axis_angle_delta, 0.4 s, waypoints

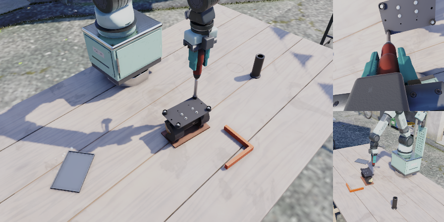R 396 3 255, 1 -1 -100, -20 -98 1, 34. Camera 879 -612 814, -51 49 -71, 70 71 -1

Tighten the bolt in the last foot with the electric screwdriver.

position: -0.1 0.1 -0.4; rotation: 0.39 0.92 -0.06 0.5; gripper: 0.0
